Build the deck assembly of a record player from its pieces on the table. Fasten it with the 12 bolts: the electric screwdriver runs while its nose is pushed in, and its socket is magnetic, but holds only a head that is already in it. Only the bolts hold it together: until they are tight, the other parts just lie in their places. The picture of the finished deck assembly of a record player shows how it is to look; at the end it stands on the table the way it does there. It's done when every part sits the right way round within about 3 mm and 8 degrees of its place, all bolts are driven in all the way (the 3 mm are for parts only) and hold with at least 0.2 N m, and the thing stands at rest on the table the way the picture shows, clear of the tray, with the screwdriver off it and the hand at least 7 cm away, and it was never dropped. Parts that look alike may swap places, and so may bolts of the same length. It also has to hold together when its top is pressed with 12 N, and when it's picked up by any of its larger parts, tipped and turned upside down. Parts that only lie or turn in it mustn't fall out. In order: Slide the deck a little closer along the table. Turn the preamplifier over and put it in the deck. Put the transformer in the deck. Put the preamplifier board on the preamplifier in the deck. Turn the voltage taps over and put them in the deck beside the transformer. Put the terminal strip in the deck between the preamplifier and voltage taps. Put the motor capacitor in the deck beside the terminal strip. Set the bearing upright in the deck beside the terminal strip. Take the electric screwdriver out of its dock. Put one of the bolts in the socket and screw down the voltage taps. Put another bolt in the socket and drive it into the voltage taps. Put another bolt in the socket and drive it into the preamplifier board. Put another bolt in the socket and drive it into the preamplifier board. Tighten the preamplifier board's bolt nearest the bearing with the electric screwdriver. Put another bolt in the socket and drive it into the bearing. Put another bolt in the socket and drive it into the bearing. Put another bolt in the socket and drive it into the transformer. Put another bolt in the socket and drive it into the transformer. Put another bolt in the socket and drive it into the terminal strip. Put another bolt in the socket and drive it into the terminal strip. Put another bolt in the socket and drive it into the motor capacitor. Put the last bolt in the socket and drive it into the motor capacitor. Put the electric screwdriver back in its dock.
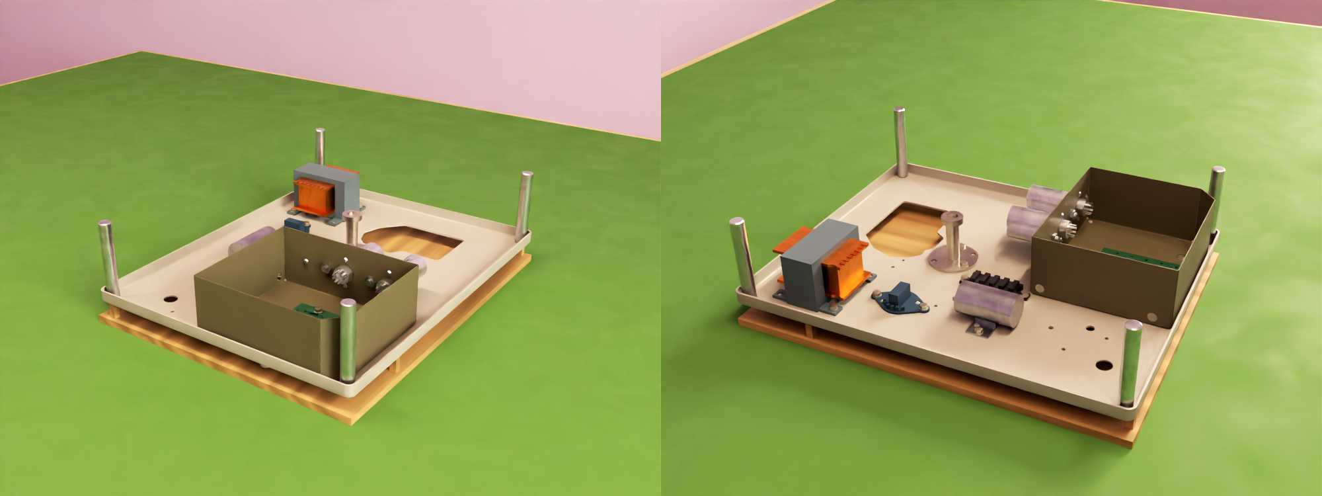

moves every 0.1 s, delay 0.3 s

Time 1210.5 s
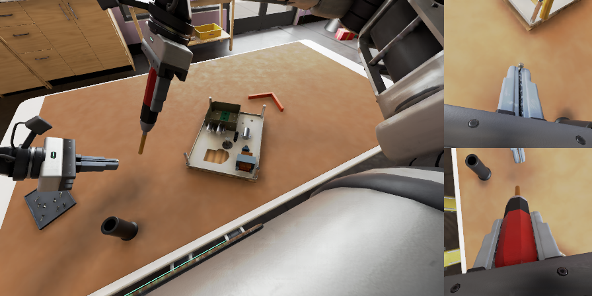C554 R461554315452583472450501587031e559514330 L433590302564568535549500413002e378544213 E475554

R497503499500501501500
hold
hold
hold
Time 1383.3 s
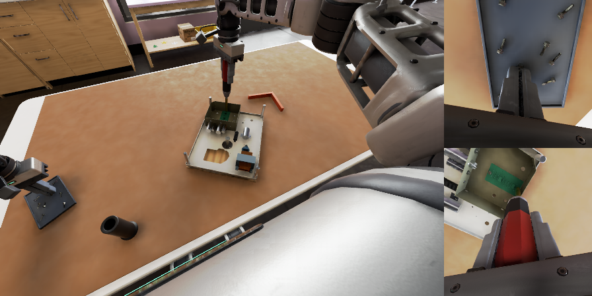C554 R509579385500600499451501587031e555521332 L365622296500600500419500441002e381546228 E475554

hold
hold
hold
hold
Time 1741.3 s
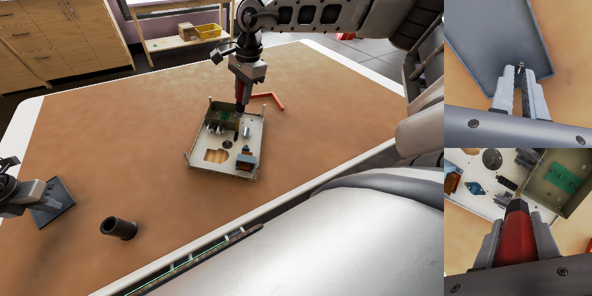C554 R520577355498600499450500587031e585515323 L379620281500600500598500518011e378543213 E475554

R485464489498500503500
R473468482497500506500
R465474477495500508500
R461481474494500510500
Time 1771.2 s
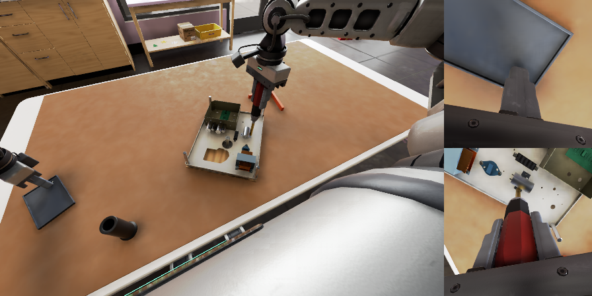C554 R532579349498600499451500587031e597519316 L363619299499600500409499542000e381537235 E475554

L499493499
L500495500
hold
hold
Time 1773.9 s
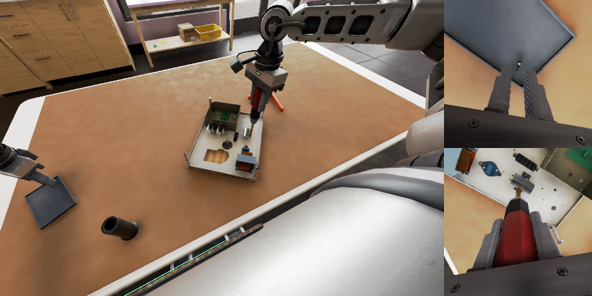C554 R532582349499600499451500587031e596519317 L363617302499600500403499523016e382537237 E475554

hold
hold
hold
hold
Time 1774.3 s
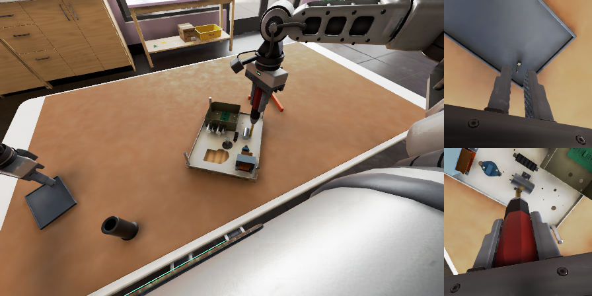C554 R532582349499600499451500587031e596520317 L363617302499600500403499523016e382537237 E475554

hold
hold
hold
R500506499
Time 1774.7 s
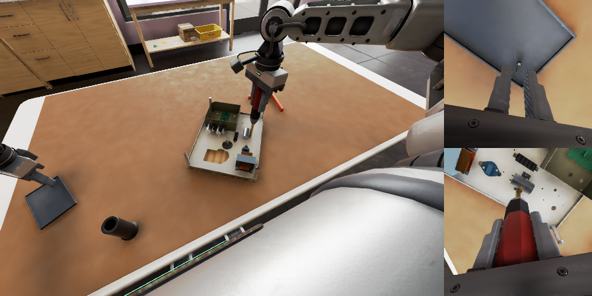C554 R532582349499600499451500587031e596520317 L363617302499600500403499523016e382537237 E475554

hold
R500507500
hold
R501507500
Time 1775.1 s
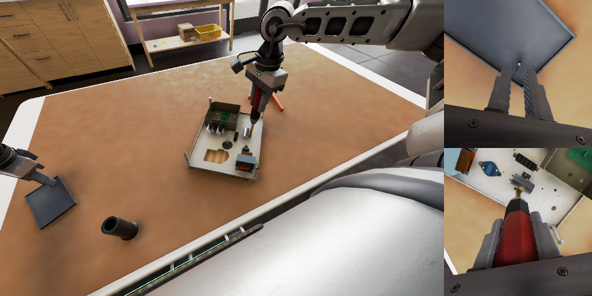C554 R532582349499600499451500587031e596520317 L363617302499600500403499523016e382537237 E475554

R501507500
hold
hold
R500507500
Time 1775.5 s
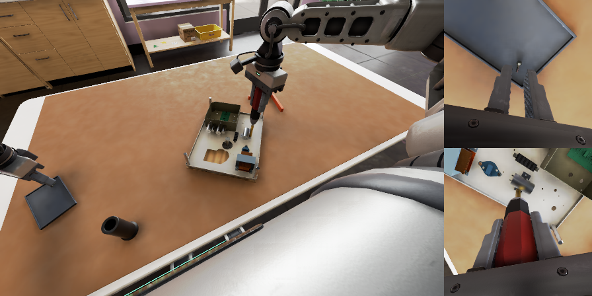C554 R532582349499600499451500587031e596520317 L363617302499600500403499523016e382537237 E475554

hold
R501508500
hold
hold
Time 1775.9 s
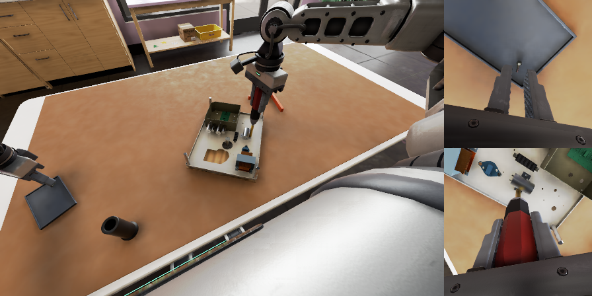C554 R532582349499600499451500587031e596520317 L363617302499600500403499523016e382537237 E475554

hold
hold
hold
hold
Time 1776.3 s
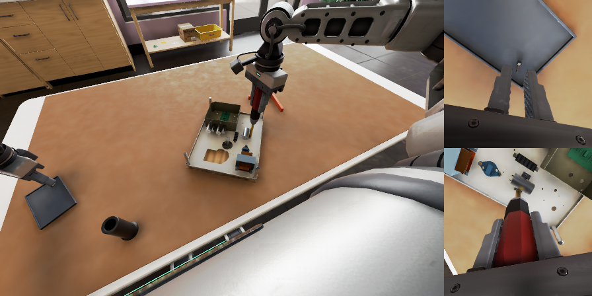C554 R532582349499600499451500587031e596520317 L363617302499600500403499523016e382537237 E475554

hold
hold
hold
hold
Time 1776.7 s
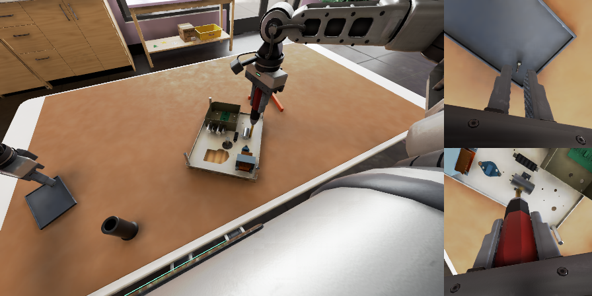C554 R532582349499600499451500587031e596520317 L363617302499600500403499523016e382537237 E475554

hold
hold
hold
hold
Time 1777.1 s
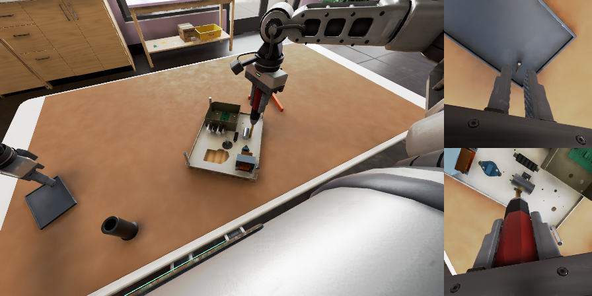C554 R532583349499600499450500587031e596520317 L363617302499600500403499523016e382537237 E475554

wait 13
L500501501500500500496
R501503500 L501504502500506500500
R501498499 L502507504500514500495
R502492499 L501509504500516500500
R502488500 L500508503500513500500
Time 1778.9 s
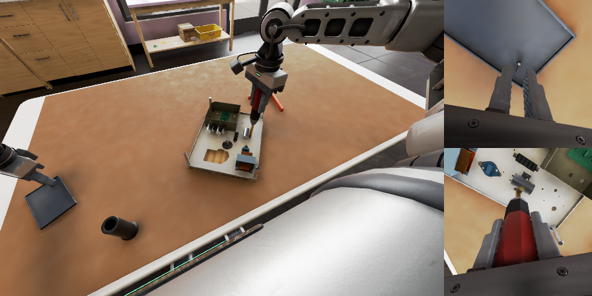C554 R532582349499600499451500587031e596520317 L363618302499600500403499526012e382537237 E475554

R501477500 L501507501500507500500
R498469499 L500507500
R489466495499500502500 L500505499
R477466489498500504500 L500502500500500500491
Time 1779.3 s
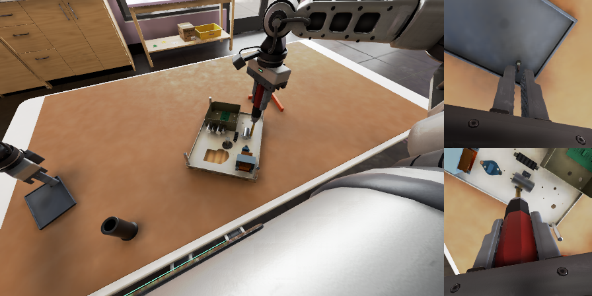C554 R533575349498600499451500587031e597519316 L364621303500600500410500543009e383539239 E475554

R468470483496500506500
R462474480496500507500e484487508
R457480479495500509500
R453484479494500511500
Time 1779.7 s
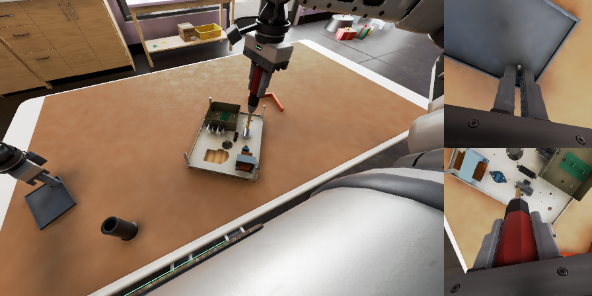C554 R522562344492600495451501587031e593514318 L364622303500600500410500543002e383540239 E475554

R451489479493500512500
R449491479493500512500e477497510
R449493479493500512500
R450492479494500512500
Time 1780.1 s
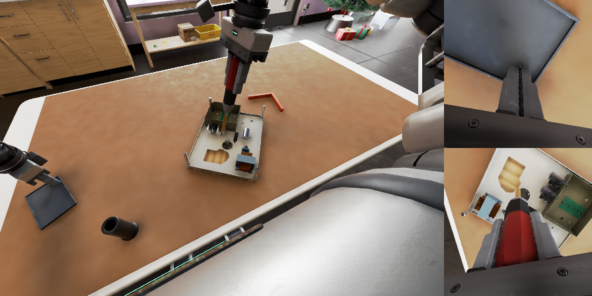C554 R502556335476596486451500587031e585512322 L364622303500600500410499543002e383540239 E475554

R452492478494500512500
R453492478494500512500e477501507
R453494477494500511500
R452496477495500510500
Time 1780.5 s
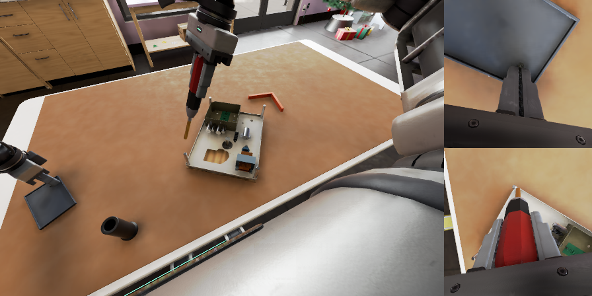C554 R484553327463590479451500587031e574511326 L364622303500600500410500543002e383540239 E475554

R458500479496500507500
R467505484497500505500
R476510489
R484512492
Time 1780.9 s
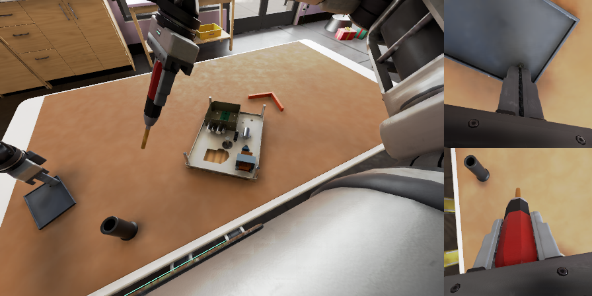C554 R464552317451583472450500587031e563512329 L364622303500600500410500543002e383539239 E475554

R491508495500500501500
Re499499500
hold
hold
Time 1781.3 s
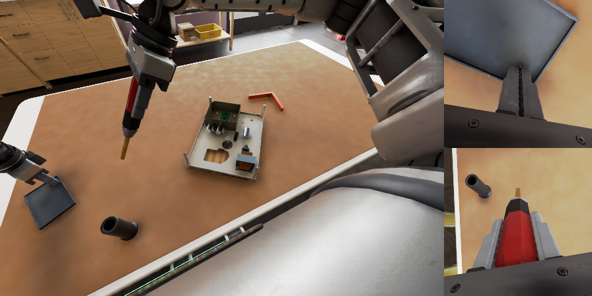C554 R456556313449581471450500587031e556514330 L364622303500600500410500543002e383539239 E475554

hold
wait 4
L501496499500501500500
L502487499500503499500
L506482499500511497500
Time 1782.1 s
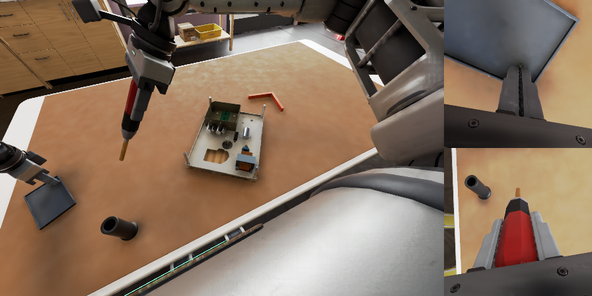C554 R456556313449581471450500587031e556513330 L364622303500600500410500543002e383539239 E475554

L514484499500523493500
L522488499500534490500
L526490497501541488500
L528490497502544488500
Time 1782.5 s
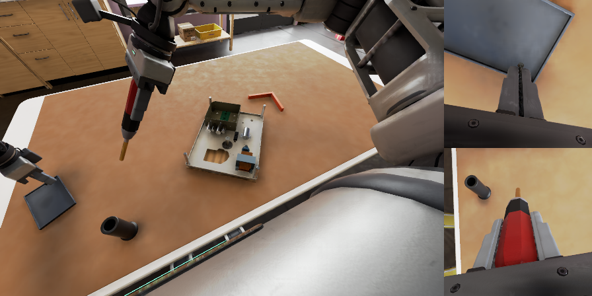C554 R456556313449581471450500587031e556513330 L368615303506600499423505563002e382537237 E475554

L529491497504544488500
L529492498507544487500
L528493497510543487500
L525493497512539487500
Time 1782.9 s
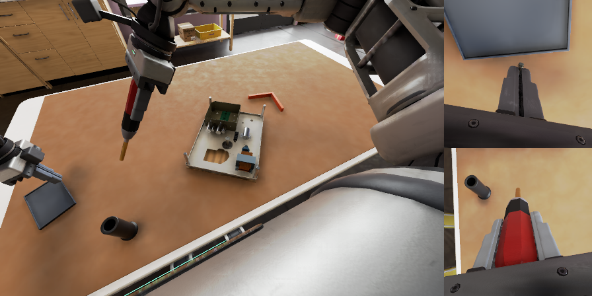C554 R456556313449581471450500587031e556513330 L379612302520598495470511595002e382537237 E475554

L521493498512533489500e499500496
L520493499513531490500
L522492500515532490500
L524492499518535489500
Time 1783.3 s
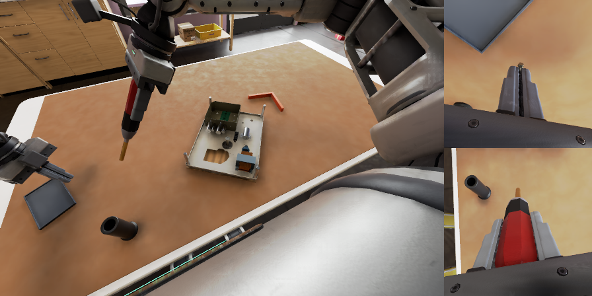C554 R456557313449581471450500587031e556514330 L390609300536593495532493595002e381539235 E475554

L525490500522537489500
L526491499525535491500
L524491500525531493500
L521492500524528494500
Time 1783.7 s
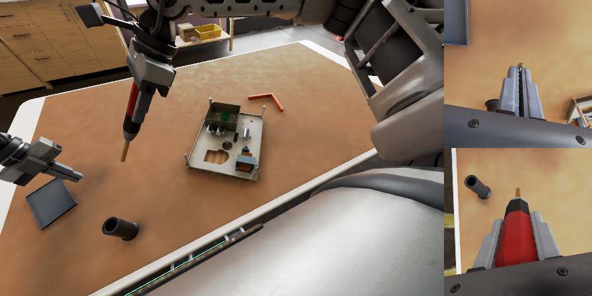C554 R456558313449581471450500587031e556514330 L399606300547588498567467567002e381541232 E475554

L520493500523526495500
L522493500526526497500
L524491499530529498500
L526489499533531501500
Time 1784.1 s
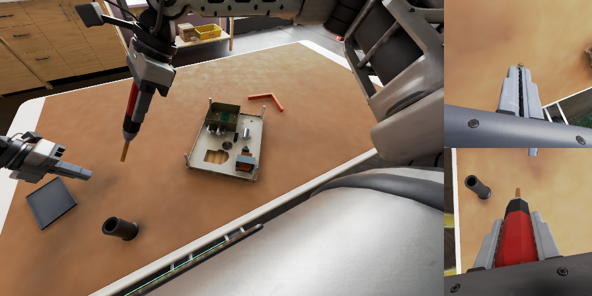C554 R456558313449581471450500587031e556514330 L409603300556583506581444518002e380543226 E475554

L527489500535530503500
L526490500536529505500
L525491500536528507500
L524491501534524507500e498500487
